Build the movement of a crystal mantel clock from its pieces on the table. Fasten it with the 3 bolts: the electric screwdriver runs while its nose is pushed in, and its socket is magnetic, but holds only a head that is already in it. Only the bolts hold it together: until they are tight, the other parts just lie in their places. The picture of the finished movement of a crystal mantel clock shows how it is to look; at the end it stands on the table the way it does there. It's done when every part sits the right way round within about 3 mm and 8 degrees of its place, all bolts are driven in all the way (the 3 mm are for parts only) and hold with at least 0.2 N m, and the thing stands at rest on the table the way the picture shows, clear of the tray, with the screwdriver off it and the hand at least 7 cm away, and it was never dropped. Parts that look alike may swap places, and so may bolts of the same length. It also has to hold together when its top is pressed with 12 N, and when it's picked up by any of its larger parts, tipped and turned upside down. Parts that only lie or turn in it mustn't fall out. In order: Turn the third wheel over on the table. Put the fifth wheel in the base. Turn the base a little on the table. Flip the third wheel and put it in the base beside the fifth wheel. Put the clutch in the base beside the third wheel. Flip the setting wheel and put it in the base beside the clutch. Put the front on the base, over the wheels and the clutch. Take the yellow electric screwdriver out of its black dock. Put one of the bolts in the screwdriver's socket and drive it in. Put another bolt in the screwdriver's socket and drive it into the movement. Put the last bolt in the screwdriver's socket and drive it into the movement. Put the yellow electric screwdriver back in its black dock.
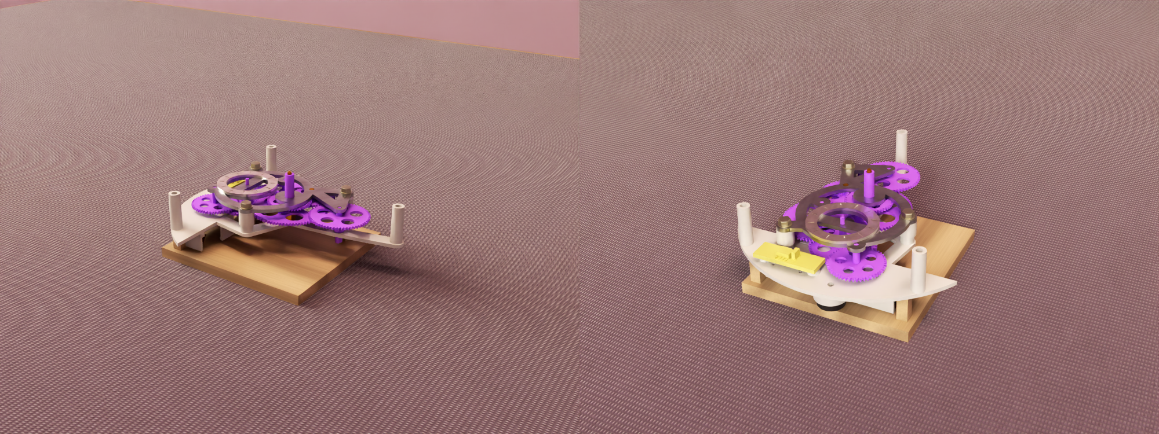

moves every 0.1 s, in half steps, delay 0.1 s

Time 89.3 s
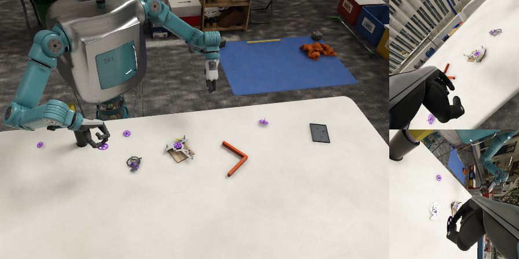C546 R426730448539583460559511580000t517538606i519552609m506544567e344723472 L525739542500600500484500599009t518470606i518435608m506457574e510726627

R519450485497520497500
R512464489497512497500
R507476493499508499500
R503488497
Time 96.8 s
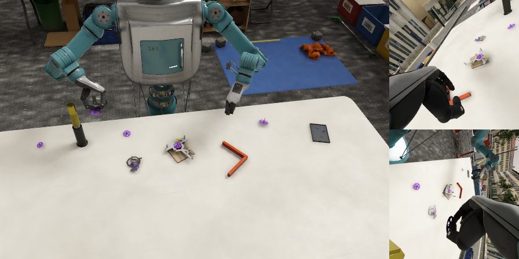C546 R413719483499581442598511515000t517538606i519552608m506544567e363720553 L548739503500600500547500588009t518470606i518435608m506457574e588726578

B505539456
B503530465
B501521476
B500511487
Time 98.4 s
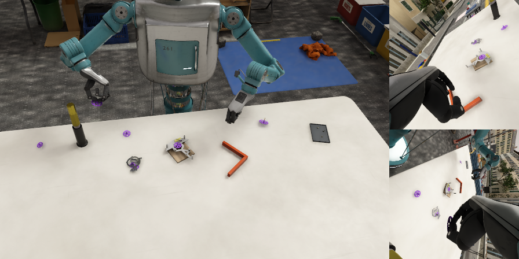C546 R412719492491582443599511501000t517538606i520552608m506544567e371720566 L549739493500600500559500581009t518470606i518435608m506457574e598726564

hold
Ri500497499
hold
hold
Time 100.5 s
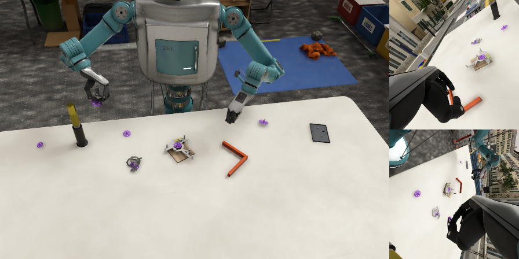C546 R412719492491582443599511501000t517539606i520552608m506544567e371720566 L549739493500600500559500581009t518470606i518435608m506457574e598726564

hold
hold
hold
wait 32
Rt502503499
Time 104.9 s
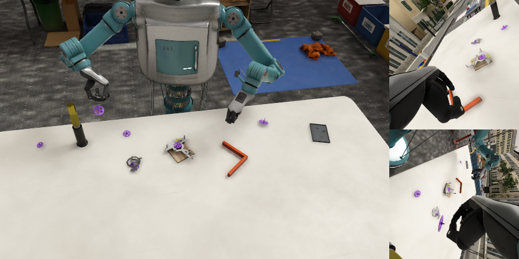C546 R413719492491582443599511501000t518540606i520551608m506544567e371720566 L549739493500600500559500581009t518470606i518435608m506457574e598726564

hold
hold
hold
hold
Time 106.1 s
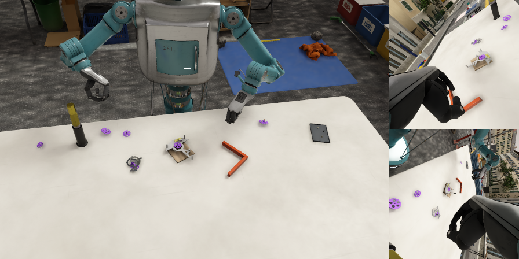C546 R413719492491582443599511501000t518539606i519551607m506544567e371720566 L549739493500600500559500581009t518470606i518435608m506457574e598726564

hold
hold
hold
hold
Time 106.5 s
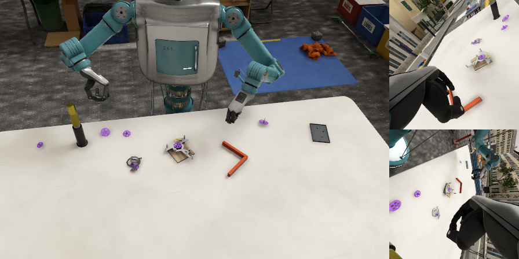C546 R412719492491582443599511501000t518539606i519551607m506544567e371720566 L549739493500600500559500581009t518470606i518435608m506457574e598726564

hold
hold
hold
hold
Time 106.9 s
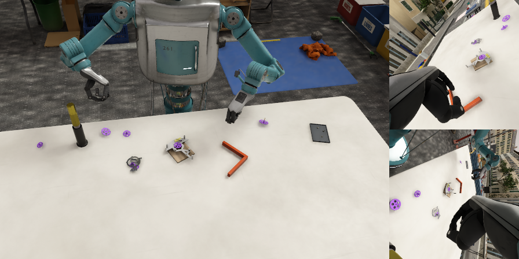C546 R412719492491582443599511501000t518539606i519551607m506544567e371720566 L549739493500600500559500581009t518470606i518435608m506457574e598726564

hold
hold
hold
hold
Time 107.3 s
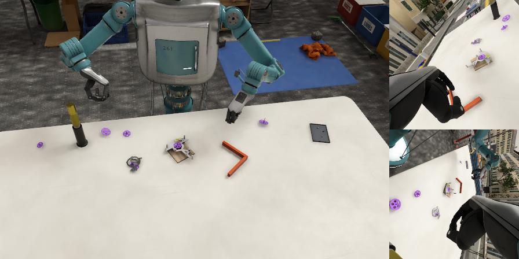C546 R413719492491582443599511501000t518539606i519551607m506544567e371720566 L549739493500600500559500581009t518470606i518435608m506457574e598726564

hold
hold
hold
hold
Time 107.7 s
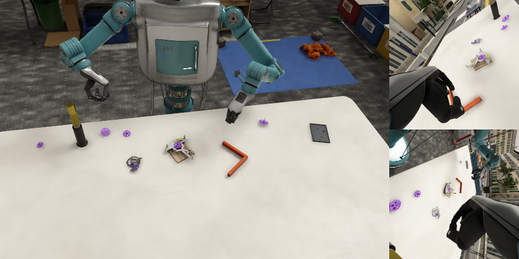C546 R413719492491582443599511501000t518539606i519551607m506544567e371720566 L549739493500600500559500581009t518470606i518435608m506457574e598726564

hold
hold
hold
hold
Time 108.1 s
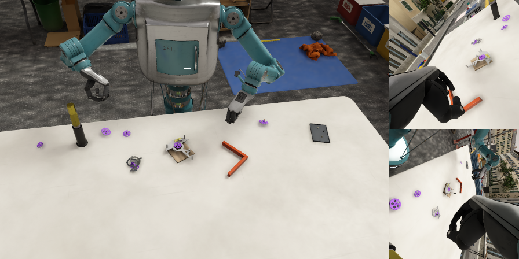C546 R412719492491582443599511501000t518539606i519551607m506544567e371720566 L549739493500600500559500581009t518470606i518435608m506457574e598726564

hold
hold
hold
hold
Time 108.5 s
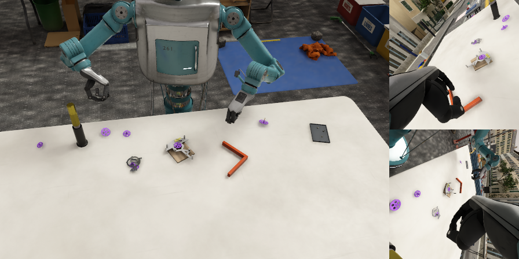C546 R412719492491582443599511501000t518539606i519551607m506544567e371720566 L549739493500600500559500581009t518470606i518435608m506457574e598726564

hold
hold
hold
hold
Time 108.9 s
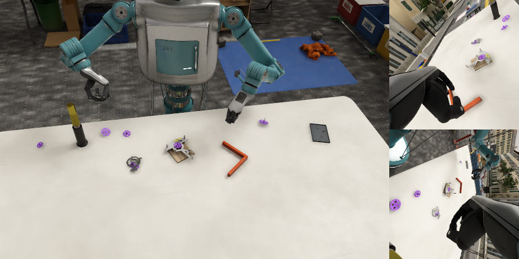C546 R413719492491582443599511501000t518539606i519551607m506544567e371720566 L549739493500600500559500581009t518470606i518435608m506457574e598726564

hold
hold
hold
hold
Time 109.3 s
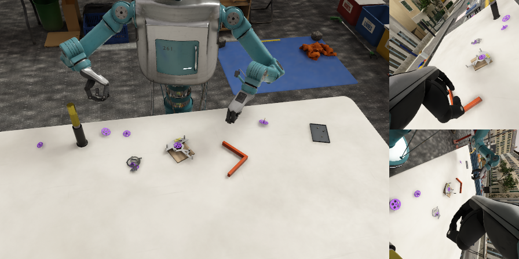C546 R413719492491582443599511501000t518539606i519551607m506544567e371720566 L549739493500600500559500581009t518470606i518435608m506457574e598726564

hold
hold
hold
hold
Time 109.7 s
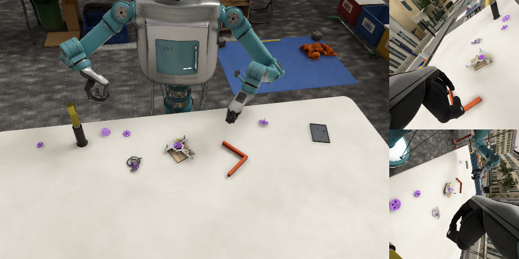C546 R413719492491582443599511501000t518539606i519551607m506544567e371720566 L549739493500600500559500581009t518470606i518435608m506457574e598726564

hold
hold
hold
hold
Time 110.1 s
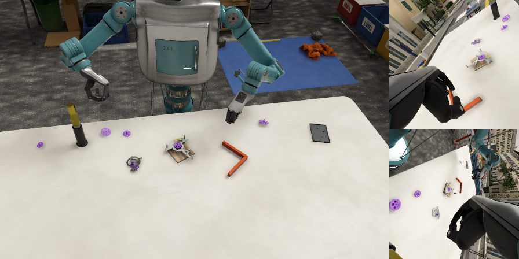C546 R412719492491582443599511501000t518539606i519551607m506544567e371720566 L549739493500600500559500581009t518470606i518435608m506457574e598726564

hold
hold
hold
hold
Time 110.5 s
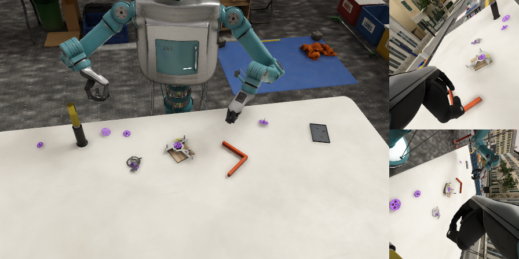C546 R412719492491582443599511501000t518539606i519551607m506544567e371720566 L549739493500600500559500581009t518470606i518435608m506457574e598726564

hold
hold
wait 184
R504500499501504499500
R510502496506508497500e496490496
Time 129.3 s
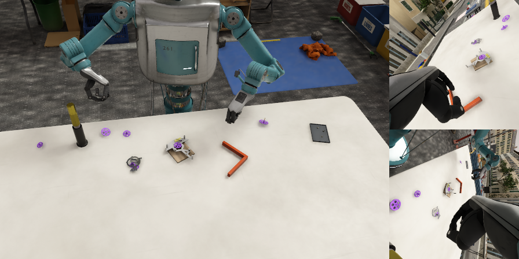C546 R413719492491582443599511500000t518539606i519551607m506544567e372720566 L549739493500600500559500581009t518470606i518435608m506457574e598726564

R519504493511516495500e489480494
R526508492514524492500e485472493
R528514492517530489500e483470491
R530518494520536486500e482464492
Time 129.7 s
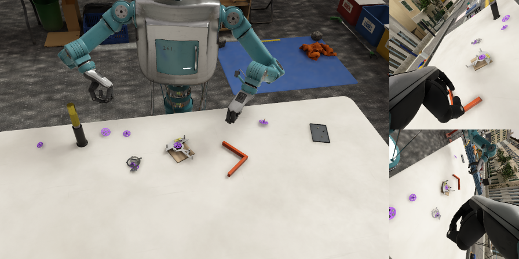C546 R418722491487588454599507484000t518539606i519551607m506544567e369714564 L549739493500600500559500581009t518470606i518435608m506457574e598726564

R528524495522542485500e480458494
R526528498525546482500e479456498
R521534502525550479500e477456502
R514538503522552479500e479456507
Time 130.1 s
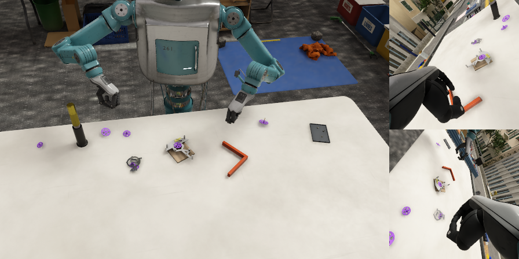C546 R423728491486596475588501453000t518539606i519551607m506544567e365705563 L549739493500600500559500581009t518470606i518435608m506457574e598726564

R506540506522550479500e480460511
R500536508520546481500e481462512
R497532508517542481500e484468512
R496528507515536483500e487476512
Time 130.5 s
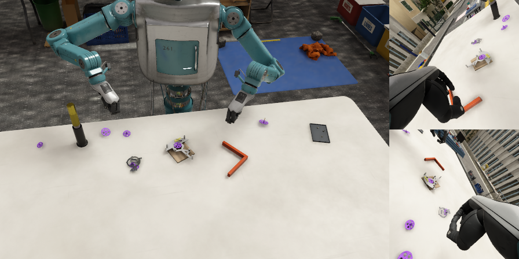C546 R424736493494600494567500426000t518539606i519551607m506544567e361697565 L549739493500600500559500581009t518470606i518435608m506457574e598726564

R494522506510526488500
R496514504506518492500e494488508
R497506503
hold
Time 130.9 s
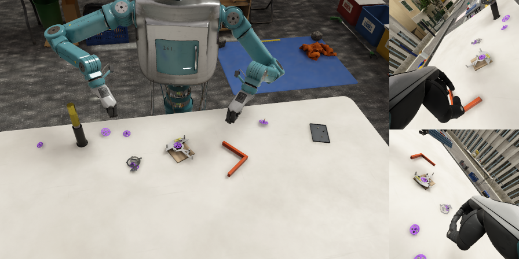C546 R423739494500600500556500417000t518539606i519551607m506544567e360695567 L549739493500600500559500581009t518470606i518435608m506457574e598726565

hold
hold
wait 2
R503482500
R506456500501500499500
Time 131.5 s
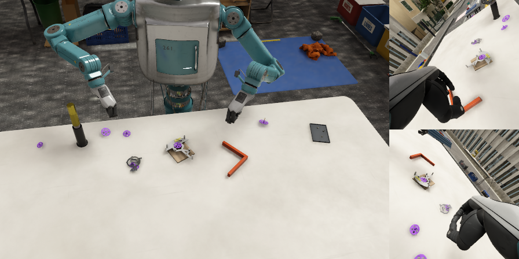C546 R423738495500600500556500417000t518539606i519551607m506544567e360694567 L549739493500600500559500581009t518470606i518435608m506457574e598726565

R510430499
R511410500
R513400499
R511400497500500500500
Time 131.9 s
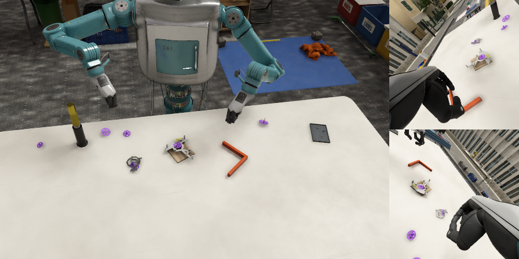C546 R425720495501600500556500417000t518539606i519551607m506544567e361690563 L549739493500600500559500581009t518470606i518435608m506457574e598726565

R509414497
R507432502
R506450503
R504464502
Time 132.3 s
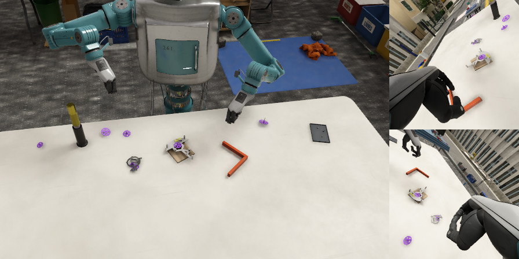C546 R427705495501600500556500417000t518539606i519551607m506544567e363686557 L549739493500600500559500581009t518470606i518435608m506457574e598726565

R501478499
hold
hold
hold
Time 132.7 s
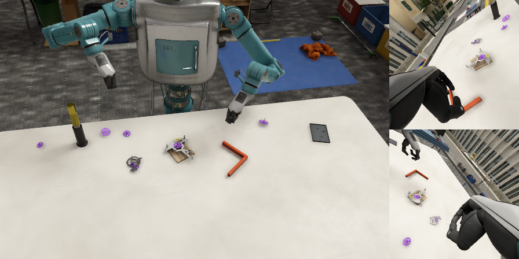C546 R427702495501600500556500417000t518539606i519551607m506544567e363685556 L549739493500600500559500581009t518470606i518435608m506457574e598726565

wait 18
B500498501
B500493503
B499486505
B499479508
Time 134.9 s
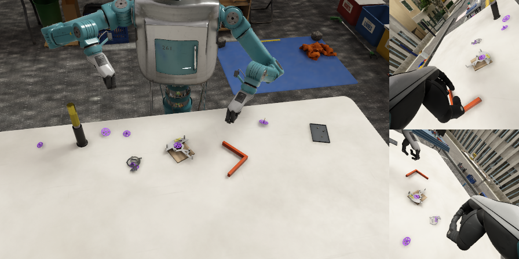C546 R425702494500600500557500418000t518539606i519551607m506544567e361685555 L548739494500600500558500581009t518470606i518435608m506457574e595726566

B499472511
B499466513
B499461515
B499456517
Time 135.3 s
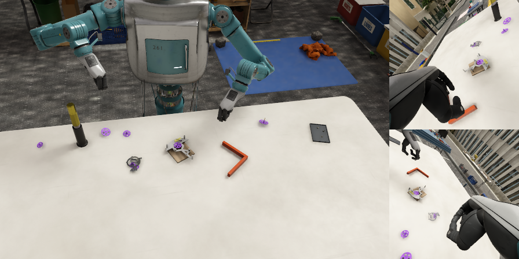C546 R416702492501600500560500420000t518539606i519551607m506544567e349685551 L538739497500600500555500584009t518470606i518435608m506457574e582726570

B498451519
B498446521
B499442523
B499439525
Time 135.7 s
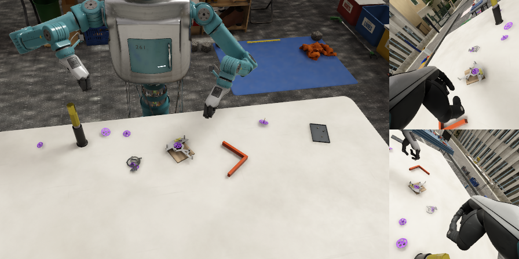C546 R400702489501600500565500424000t518539606i519551607m506544567e329685543 L521739501500600500549500587009t518470606i518435608m506457574e561726577

B498436526
B498433526
B498431527
B499429527
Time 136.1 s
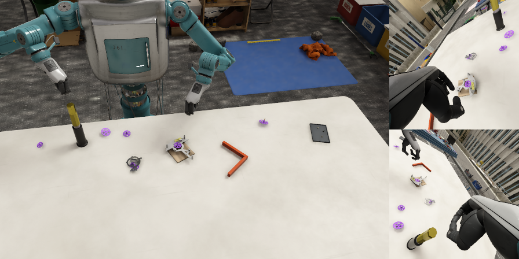C546 R381702483501600500571500430000t518539606i519551607m506544567e306685531 L501739505500600500542500591009t518470606i518435608m506457574e535726584

B499429528
B499429528
B498430528
B498431527
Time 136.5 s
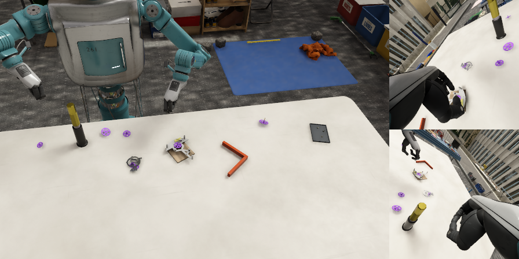C546 R361702474501600500577500436000t518539606i519551607m506544567e282685516 L479739507500600500534500594009t518470606i518435608m506457574e505726589

B498432526
B499435525
B499438524
B499442523
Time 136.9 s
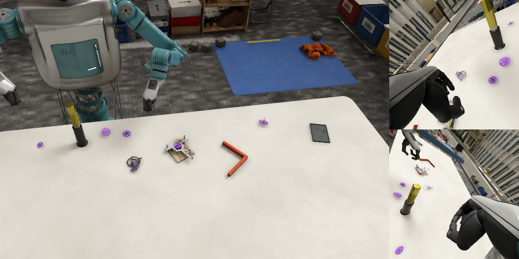C546 R343702465501600500582500442000t518539606i519551607m506544567e262685500 L458739507500600500526500596009t518470606i518435608m506457574e478726591

B498446522
B498450520
B499455518
B499461515
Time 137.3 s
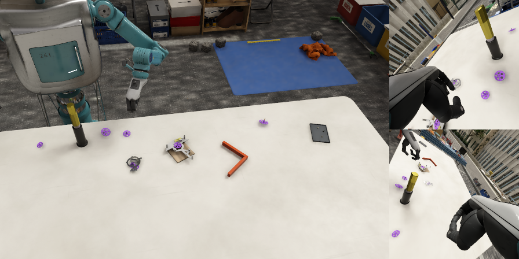C546 R330702457501600500585500448000t518539606i519551607m506544567e247685487 L442739506500600500520500598009t518470606i518435608m506457574e457726591

B499466513
B499472511
B499479509
B499485506
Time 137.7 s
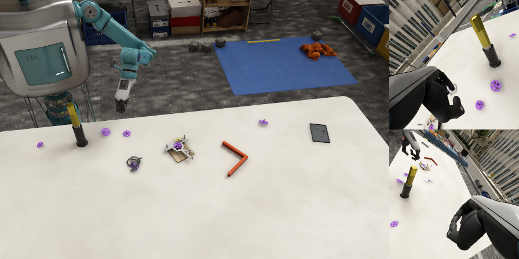C546 R323702452501600500587500451000t518539606i519551607m506544567e239685479 L433739505500600500517500599009t518470606i518435608m506457574e445726591

B499491503
hold
hold
hold
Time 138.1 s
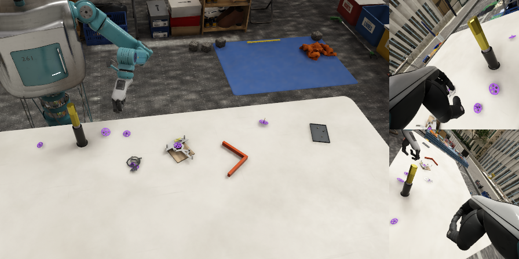C546 R322702452501600500587500451000t518539606i519551607m506544567e237685478 L431739505500600500516500599009t518470606i518435608m506457574e443726590

hold
hold
hold
hold
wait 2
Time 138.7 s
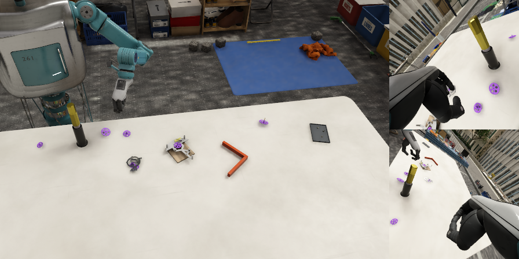C546 R322702452501600500587500451000t518539606i519551607m506544567e237685478 L431739505500600500516500599009t518470606i518435608m506457574e443726590

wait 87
R501504501500498500500i500498499
R504514507500490497500t500499500i500501500m500500502
R507526516503482494500t500496500i499506500m500498504
R508536517503472492500t500495501i499509500m500500503
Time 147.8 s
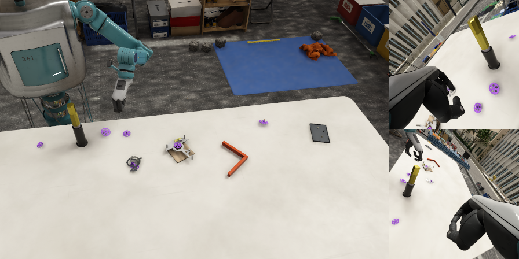C546 R323705453502600501590498457000t518538606i519553608m506544569e236687479 L432739505500600500516500599009t518470606i518435608m506457574e443726590

R509540519504466490500m500500502
R509540519503466489500m500500502
R511538517503466489500m500500502
R510538516502464487500t500499500m500500502
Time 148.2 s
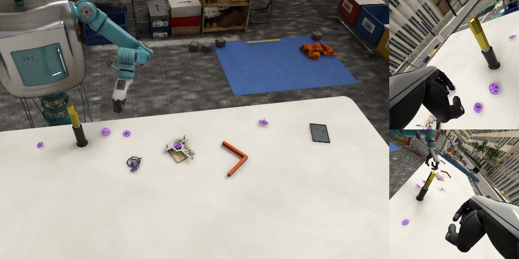C546 R325713457509599505598492481002t518534607i518560608m506543572e234691481 L431739505500600500516500599009t518470606i518435608m506457574e443726590

R508538514502464487500m500500502
R507536513502466487500m500500502
R508532512500466489500
R508532514499464487500
